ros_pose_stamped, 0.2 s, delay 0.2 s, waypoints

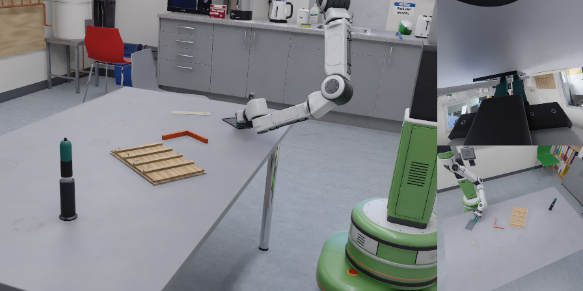R 659 -1 21, 49 -68 -54, 81 59 0, 14. Base. Camera 59 2062 682, 30 -89 -34, -94 -34 7
pose: {position: {x: 0.6592, y: -0.0008, z: 0.0213}, orientation: {x: 0.397, y: 0.783, z: -0.218, w: 0.425}}
gripper: {position: 0.0143}
base: {forward: 0.0000, left: 0.0000, turn_left: 0.000}

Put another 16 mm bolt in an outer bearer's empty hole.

pose: {position: {x: 0.6590, y: -0.0008, z: 0.0202}, orientation: {x: 0.396, y: 0.786, z: -0.219, w: 0.422}}
gripper: {position: 0.0123}
base: {forward: -0.0003, left: -0.0004, turn_left: 0.000}
